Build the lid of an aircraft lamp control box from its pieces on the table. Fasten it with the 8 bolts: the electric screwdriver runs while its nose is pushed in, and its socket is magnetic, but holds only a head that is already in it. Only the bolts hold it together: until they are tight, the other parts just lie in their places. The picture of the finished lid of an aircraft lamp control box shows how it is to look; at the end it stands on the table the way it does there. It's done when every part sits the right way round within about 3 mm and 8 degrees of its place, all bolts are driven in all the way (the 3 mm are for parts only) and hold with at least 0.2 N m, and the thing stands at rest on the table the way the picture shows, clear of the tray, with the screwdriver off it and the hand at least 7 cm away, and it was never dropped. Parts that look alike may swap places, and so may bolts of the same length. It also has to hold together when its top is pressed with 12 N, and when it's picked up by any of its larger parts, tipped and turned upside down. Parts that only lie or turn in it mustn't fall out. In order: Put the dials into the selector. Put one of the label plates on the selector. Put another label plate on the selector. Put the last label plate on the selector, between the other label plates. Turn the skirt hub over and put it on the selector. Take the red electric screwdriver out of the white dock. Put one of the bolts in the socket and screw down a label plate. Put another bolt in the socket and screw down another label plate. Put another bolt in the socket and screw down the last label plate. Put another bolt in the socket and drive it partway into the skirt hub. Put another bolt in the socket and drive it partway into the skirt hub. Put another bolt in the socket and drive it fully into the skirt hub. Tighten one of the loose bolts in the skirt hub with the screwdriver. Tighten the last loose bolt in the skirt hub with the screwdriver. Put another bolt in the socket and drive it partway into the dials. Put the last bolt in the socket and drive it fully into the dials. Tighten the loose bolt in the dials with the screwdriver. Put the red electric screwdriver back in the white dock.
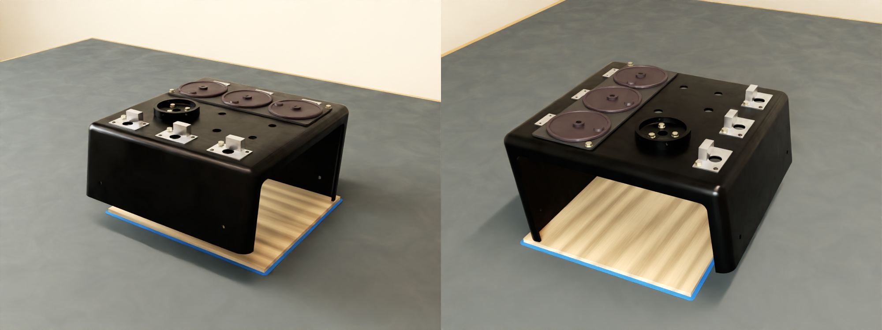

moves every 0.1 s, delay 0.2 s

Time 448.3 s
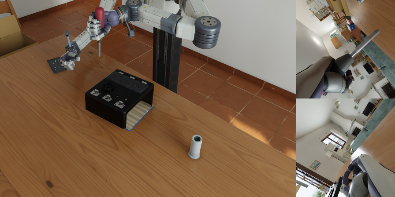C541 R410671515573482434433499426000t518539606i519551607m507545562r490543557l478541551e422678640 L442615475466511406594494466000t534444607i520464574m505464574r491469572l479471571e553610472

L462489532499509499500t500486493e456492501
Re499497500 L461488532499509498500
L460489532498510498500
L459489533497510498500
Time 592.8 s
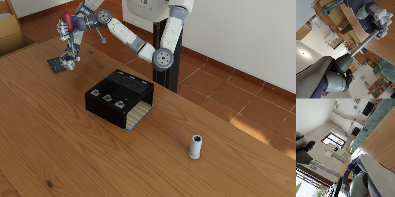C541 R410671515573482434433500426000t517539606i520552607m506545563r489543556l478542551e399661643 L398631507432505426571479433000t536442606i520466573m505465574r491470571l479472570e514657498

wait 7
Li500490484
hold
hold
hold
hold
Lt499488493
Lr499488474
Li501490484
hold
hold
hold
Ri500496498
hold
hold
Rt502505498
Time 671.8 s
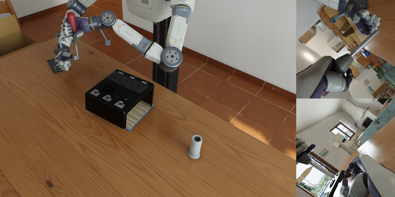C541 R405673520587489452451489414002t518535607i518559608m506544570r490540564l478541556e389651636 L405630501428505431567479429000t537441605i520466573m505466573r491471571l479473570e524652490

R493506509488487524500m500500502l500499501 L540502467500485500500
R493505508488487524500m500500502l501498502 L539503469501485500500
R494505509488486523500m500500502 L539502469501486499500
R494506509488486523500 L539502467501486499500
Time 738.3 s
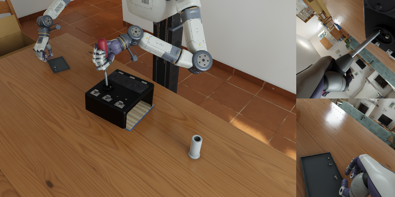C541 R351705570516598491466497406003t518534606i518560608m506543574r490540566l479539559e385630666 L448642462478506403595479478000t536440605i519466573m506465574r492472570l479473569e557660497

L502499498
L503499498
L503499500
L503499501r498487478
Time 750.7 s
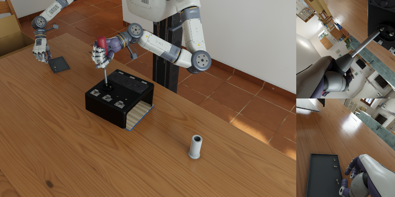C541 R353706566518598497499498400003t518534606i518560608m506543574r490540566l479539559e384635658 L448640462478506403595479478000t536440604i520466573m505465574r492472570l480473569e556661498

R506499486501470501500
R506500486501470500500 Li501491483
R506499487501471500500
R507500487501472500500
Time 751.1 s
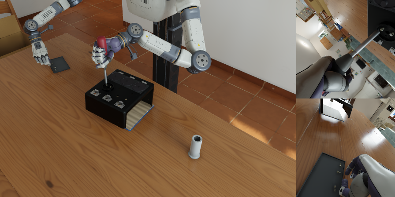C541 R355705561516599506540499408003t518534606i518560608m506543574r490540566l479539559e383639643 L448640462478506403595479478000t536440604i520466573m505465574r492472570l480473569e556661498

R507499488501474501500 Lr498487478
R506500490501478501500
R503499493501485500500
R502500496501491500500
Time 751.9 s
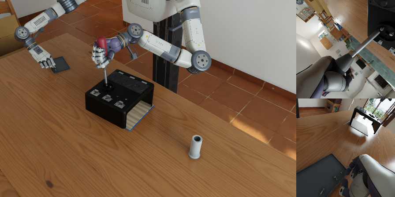C541 R358705554511598514579500439003t518534606i518560608m506543574r490540566l479539559e382638618 L448640462478506403595479478000t536440604i519466573m505465574r491472570l480473569e556661498

hold
hold
Ll498486479
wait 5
Lm501492477
hold
hold
hold
hold
Ll498486478
hold
hold
hold
hold
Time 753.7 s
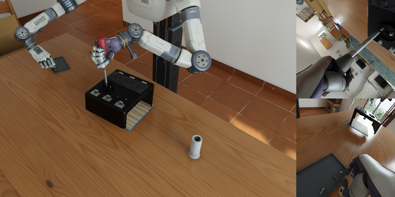C541 R358705554511598514580500439003t518534606i518560608m506543574r490540566l479539559e382638618 L448640462478506403595479478000t537440605i519466573m506465574r492472570l480473569e556661498

hold
hold
hold
Lr499486478
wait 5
Li501490484
Lt499489494
hold
hold
hold
Lm500492477
Lt498488493
R501500501500502500500
R502502502500506500500
R502504504500512500500e498502522
R503506506500516500500 Lr498487478
R504508508500520500500
R505508508499521500500
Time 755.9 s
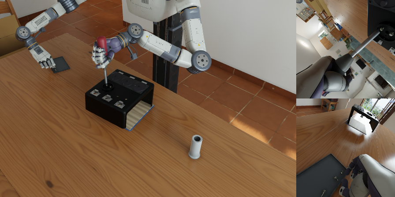C541 R359706555512598513574500433003t518534606i518560608m506543574r490540566l479539559e382639622 L448640462478506403595479478000t537440605i519466573m505465574r492472570l480473569e556661498

R504508506499518500500
R503508504500513500500 Lt497488493
R502507502500507500500
R500506501
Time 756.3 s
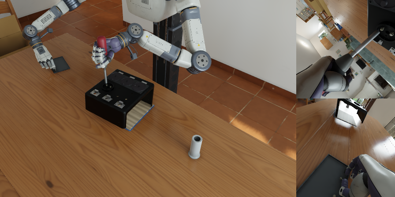C541 R361709558515598510553500415003t518534606i518560608m506543574r490540566l479539559e383641635 L448640462478506403595479477000t537440605i519466573m505465574r491472570l480473569e556661497

R500504501 Li502491483
R500502500
hold
hold
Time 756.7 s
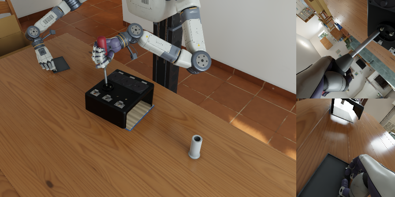C541 R361712558516598509548500412003t518534606i518560608m506543574r490540566l479539559e383642637 L448640462478506403595479478000t536440605i519466573m505465574r491472570l479473569e556661498

hold
hold
hold
hold
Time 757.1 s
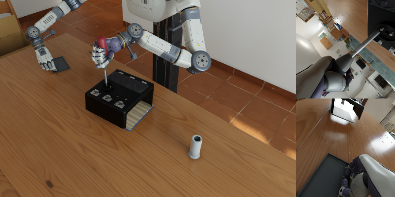C541 R361712558516598509548500412003t518534606i518560608m506543574r490540566l479539559e384642637 L448640462478506403595479478000t536440605i520466573m505465574r491472570l479473569e556661498

R500501500
R500502500 Lm501492477
R500503501 Lt498488493
R501504501
Rt500500501 Li501491483
Ri500500501
hold
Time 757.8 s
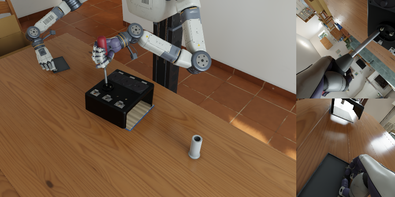C541 R361713558515598508548500412003t518534605i518560607m506543574r490540566l479539559e384643637 L448640462478506403595479478000t536440605i520466573m506465574r491472570l480473569e556661498

hold
hold
Rt500500502
Rt500504501i500495501
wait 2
R500504501t500502500i501495500 Ll498486479
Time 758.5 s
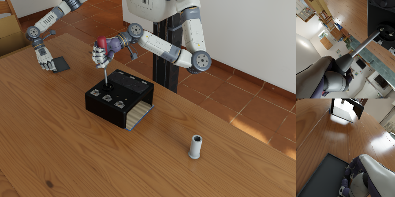C541 R361712558515598508548500412001t518535606i518559608m506543574r490540566l479539559e384643637 L448640462478506403595479478000t536440605i519466573m506465574r491472570l480473569e556661498

Ri501495500
hold
Ri499500500
Rt500500499i500499499m500500499 Lt499488493
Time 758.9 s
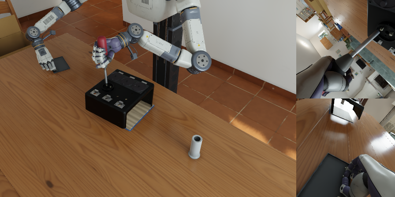C541 R361712558515598508548500412000t518539606i519552608m506543574r490540566l479539559e384643637 L448640462478506403595479478000t536440605i519466573m506465574r491472570l480473569e556661498

Rt500501499i500498499m500500497r500500497l500500498
hold
Rt500502500m500500497r500500497l500500497
Rm500500497r500500497 Lt498488493
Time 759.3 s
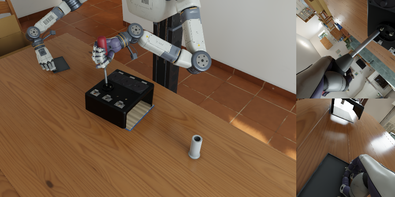C541 R361713558515598508548500412000t518538605i519552607m506543573r490540565l479539559e384643636 L448640462478506403595479478000t536440605i519466573m506465574r491472570l480473569e556661498

Rm500500497l501501498 Ll497487479
Rm500500497r500501497l500501498e517527496
Rm500500497l500501498
Rm500501498
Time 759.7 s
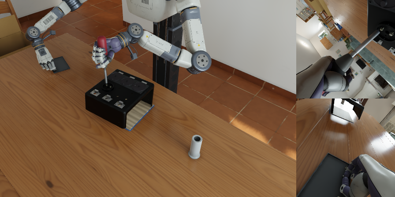C541 R361713558516598508548500412000t518538605i519552607m506543569r490540561l479539556e384643636 L448640462478506403595479478000t537440605i519466573m506465574r491472570l479473569e556661498

R500502502t500503498i501497498m500501498r499501498l500501498 Ll498486479
R500501502i501496498m500501498 Lr499486478
R500498502t500504498m500500497r500501498l500501498
R501494501t500503499m500500498r500501498 Lt497488493m500492477
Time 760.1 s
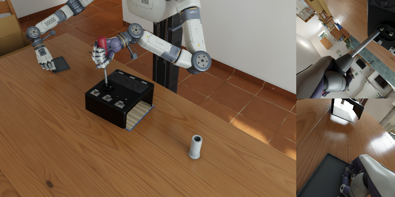C541 R361713558515598508548500412000t518539605i519552607m506544566r490541559l479541554e388649635 L448640462478506403595479478000t537440605i519466573m506465574r491472570l479473569e556661497

R501489500
R500485500t500504499i500496498l500500499
R500484500m500501499
R500486500
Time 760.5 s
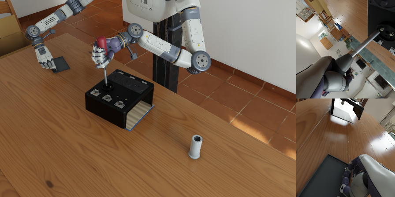C541 R361710558515598509548500412000t518539605i520551607m506544564r490543557l478542552e387649636 L448640462478506403595479478000t536440605i519466573m505465574r492472570l480473569e556661497

R500491500t501504498i501495497
hold
R500499500 Ll498486478
hold
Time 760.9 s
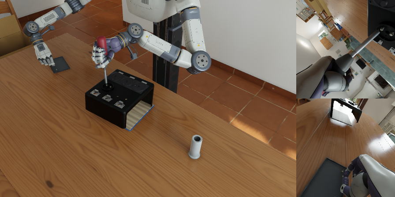C541 R361705558515598509548500412000t517539606i519551608m506545563r490543556l478542551e386647638 L448640462478506403595479478000t536440605i519466573m505465574r492472570l480473569e556661497

hold
hold
hold
Lr498487478
hold
Lt498488493
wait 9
Lm501492477
Li502491483
hold
hold
hold
hold
hold
hold
Li501491483
hold
hold
hold
hold
hold
hold
hold
hold
Ll497487479
hold
hold
Lt499488492
Ll498486479
hold
R502498499499501498500 L498498503501501500500
R504496496498503496500 L495495505501502500500m500492477
R509493492496506492500 L488493512501504500500t498489494
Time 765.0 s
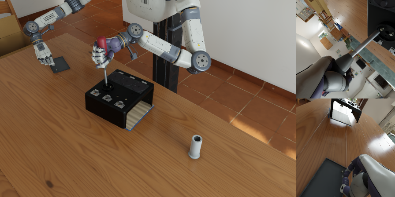C541 R361705558516598509548500412000t518539606i519551608m506545563r490543556l478542551e386647638 L448640462478506403595479478000t537439604i520466573m506465574r491472570l480473569e556661497

R515489487493510487500 L480491519500506500500
R520486483491513482500 L471492527501509500500
R522484480491515479500 L464492532501511500500
R523484479491515477500 L461492535501512500500t497489494
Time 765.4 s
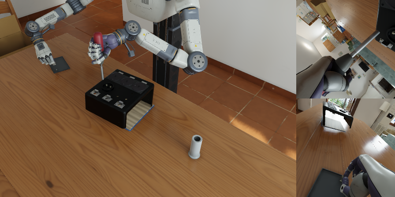C541 R366701553530595499538488408000t518539606i519551608m506545563r490543556l478542551e388649638 L442637468472505404594480471000t537439604i520466573m505465574r491472570l479473569e551661497

R524484479491515476500 L461492536501513500500
R523485479492515475500 L461493536501513500500
R523486480494515475500 L461493536501513499500l498486478
R522486481495514474500e516515504 L461493536501513499500
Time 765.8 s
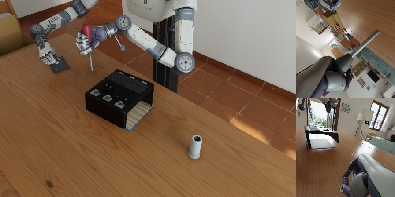C541 R377694544557580479510468406000t518539606i519551608m506545563r490543556l478542551e392655640 L425634482456506410587480456000t536440605i519466573m505465574r491472570l479473569e538662496

R522487482495513474500 L461493536501513500500
R522487482496513474500 L464495534501512500500
R523488481496513473500 L467495530500511500500r499486479
R522487481497512473500 L476497522501509500500
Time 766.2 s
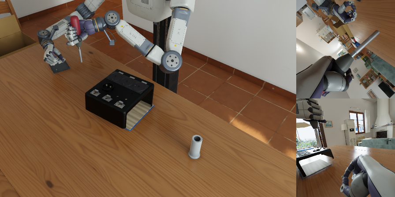C541 R387687535575553461479464409000t518539606i519551608m506545563r490543556l478542551e399661641 L408632497441506419578480441000t536440605i519466573m505465574r491472570l480473569e524660497

R523488481497511472500 L484499515501506500500
R523488481498511472500 L492501507
R525489481498510472500 L497501503
R523489482498510474500 L500501501501501499500
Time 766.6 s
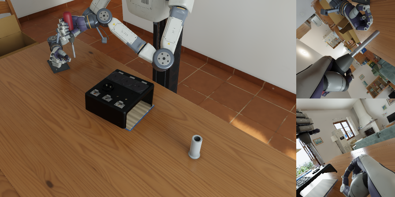C541 R397681526582520447452474416000t518539606i519551608m506545563r490543556l478542551e408669641 L399631506433506426572480434000t536440605i519466573m505465574r492472570l480473569e515658498

R521489484499509476500e522512500
R519490486499507480500
R515492488499505486500
R512493491499503492500
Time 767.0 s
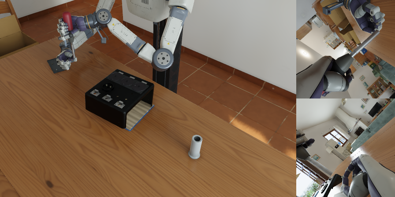C541 R405675519576490436436494424000t518539606i519551608m506545563r490543556l478542551e419675641 L398632506432506427571480433000t536440605i519466573m505465574r492472570l480473569e514658499

R508494494500501497500 Ll498486479
R505495496
R502497498 Lm501492477
R501498499 Lr498487479
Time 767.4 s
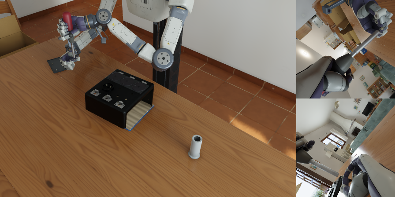C541 R410672515573482434433500426000t518539606i519551608m506545563r490543556l478542551e423678640 L398632506432506427571480433000t536440605i519466573m505465574r492472570l480473569e514658499

hold
Lt498489493
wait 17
Lt499489494l497487479
hold
hold
Lm500492477
Ll498486479
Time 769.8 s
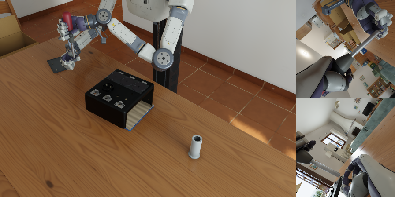C541 R410671515573482434433500426000t518539606i519551608m506545563r490543556l478542551e423677640 L398632506432506427571480433000t536440605i519466573m505465574r491472570l479473569e514658499

hold
hold
hold
Lt498489494
hold
hold
hold
Lt497488493
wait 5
Lr499486478
hold
hold
hold
R501500500500502500500 L501499500500498499500m501492477
R501500500500506500500 L502499499500494499500l498486479
R501500501500509500500 L503499498500491500500
R501499501500510500500 L503499498501490500500
R500499501500508500500 L503498499501492499500t498488493r498486478
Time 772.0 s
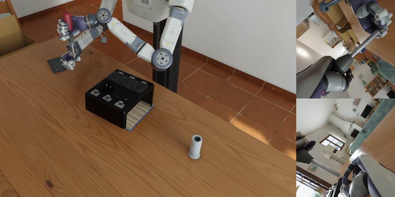C541 R410671514569482430429500430000t518539606i519551608m506545563r490543556l478542551e424678641 L399632505436506423574479437000t536440605i519466573m506465574r492472570l480473569e514659500

hold
R500500500
L500500500
Li502491483
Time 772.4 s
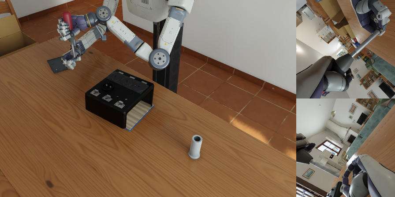C541 R410671514563483424423500436000t518539606i519551608m506545563r490543556l478542551e429680642 L400631505443506418580479443000t536440605i519466573m506465574r491472570l480473569e511661503

hold
hold
hold
hold
hold
hold
Li501491483
hold
hold
hold
Lm500492477
Lr498486479
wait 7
Lt499488493
hold
hold
hold
hold
Lt498488493
hold
hold
hold
hold
hold
Lt497488493
hold
Lm501492477
hold
hold
hold
Lt498488492
hold
L500500499
L500502499
L500503498
L500503498t498489494l497487479
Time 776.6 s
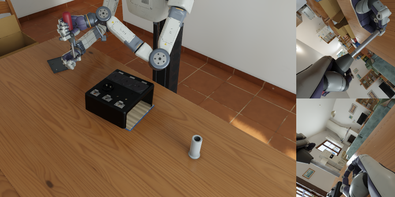C541 R410671514563482424423500436000t518539606i519551608m506545563r490543556l478542551e429680642 L400632504443506418580479443000t536439604i519466573m506465574r491472570l480473569e511661503

L500502498
L500502499
L500502500
Ll498486479
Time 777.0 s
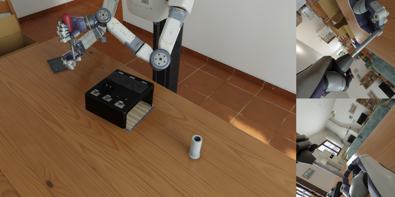C541 R410671514563482424423500436000t518539606i519551608m506545563r490543556l478542551e429680642 L400633504443506418580479443000t536439604i519466573m506465574r491472570l479473569e512661503

L500501500
hold
hold
L501500500
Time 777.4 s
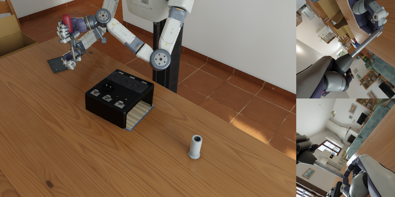C541 R410671514563483424423500436000t518539606i519551608m506545563r490543556l478542551e429680642 L400634504443506418580479443000t536439604i519466573m506465574r491472570l479473569e512661503

L501500501
L501500502r499486479
Li502491483
L499500502
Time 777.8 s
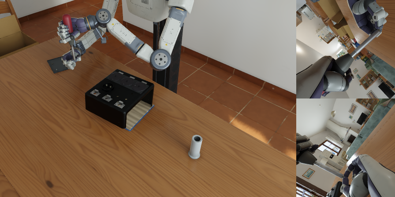C541 R410671514563482424423500436000t517539606i519551608m506545563r490543556l478542551e429680642 L400634504443507418580479443000t536439604i519466573m506465574r491472570l479473569e512662503

L498499501
L498499500m500492477
L499499498
L500499498501500501500
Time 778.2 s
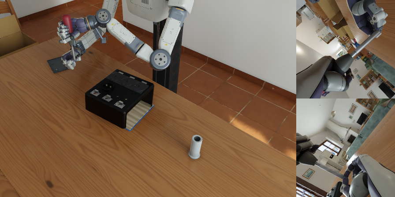C541 R410671514563482424423500436000t518539606i519551608m506545563r490543556l478542551e429680642 L399634504443506418579478443000t536439604i520466573m506465574r492472570l480473569e512662504

L502499498
Li501491483
L502499500l498486479
L501499501
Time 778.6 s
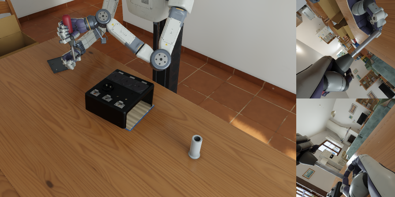C541 R410671514563482424423500436000t518539606i519551608m506545563r490543556l478542551e429680642 L400634503443507418579479443000t536439604i520466573m505465574r492472570l480473569e512661503

L500499502
hold
Lr498487478
L499500500
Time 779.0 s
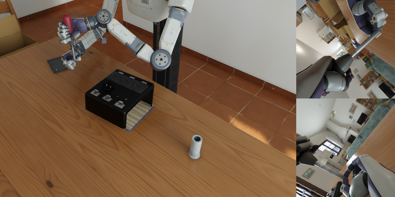C541 R410671514563482424423500436000t518539606i519551608m506545563r490543556l478542551e429680642 L400634504443506418580479443000t536439604i519466573m505465574r492472570l480473569e513662504

hold
L500499500
L500498500
L500497500
L500496500
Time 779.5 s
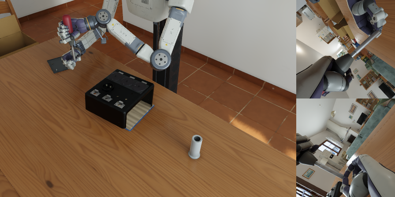C541 R410671514563482424423500436000t518539606i519551608m506545563r490543556l478542551e429680642 L400635504443507418579479443000t536439604i519466573m505465574r491472570l480473569e512662504

L500495500
L500494500
L500493501
L500493503
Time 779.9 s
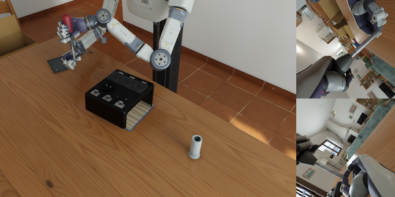C541 R410671514563482424423500436000t518539606i519551608m506545563r490543556l478542551e429680642 L400634504443506418579479443000t536439604i519466573m505465574r491472570l480473569e512661503

L500495503
R500500500t500505498 Lr498486479
hold
Ri501496498
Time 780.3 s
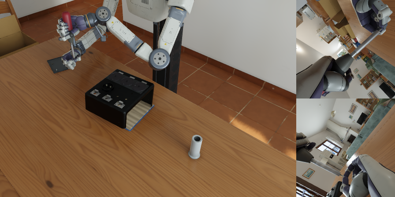C541 R410671514563483424423500436000t518540606i520550607m506545563r490543556l478542551e429680642 L399631504443506418580480443000t536439604i519466573m505465574r491472570l480473569e511661503

hold
hold
hold
hold
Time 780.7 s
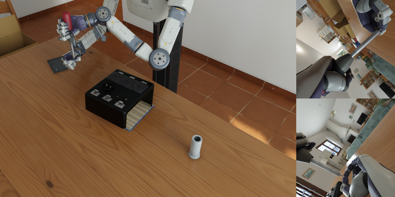C541 R410671514563483424423500436000t518540606i520550607m506545563r490543556l478542551e429680642 L399631504443506418580480443000t536439604i519466573m505465574r491472570l480473569e511661503

Lm501492477
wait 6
Ll497487479
hold
hold
hold
Lr499486479l498486479
hold
hold
hold
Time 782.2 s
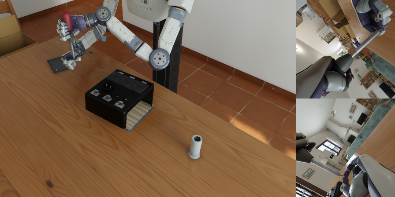C541 R410671514563482424423500436000t518540606i520550607m506545563r490543556l478542551e429680642 L399631504443506418580480443000t536439604i519466573m506465574r491472570l479473569e511661503

R499500502i500497498 L501499499
R496501505500499501500t500501498i500501499m500499504r500499502l501499502 L503497497500499499500
R492503509499498503500t499496500i499507500m500499506r500499504l500499503 L509496492500498499500
R488504512499495506500t499493501i498510501m500498508r500498505l500499505 L516496484501496500500
R486506513499491511500m500500506r500499504l500499504e483493501 L524498476501494500500
